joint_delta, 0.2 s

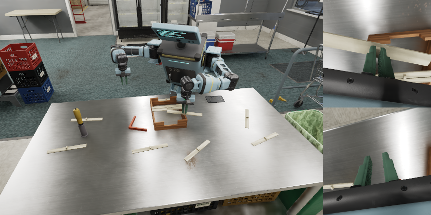R joints 122 76 -81 122 -84 99 16, 411 -371 941, 0 -1 -100, -50 86 -1, 22. L joints 119 33 -81 88 -92 98 67, 568 175 923, 0 0 -100, 20 -98 0, 7. Torso joints 363. Base. Camera 1532 400 1681, -74 -30 -60, -37 93 0

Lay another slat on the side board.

R502502502501502499499500 L508434494481503499639494 T499 B500500500
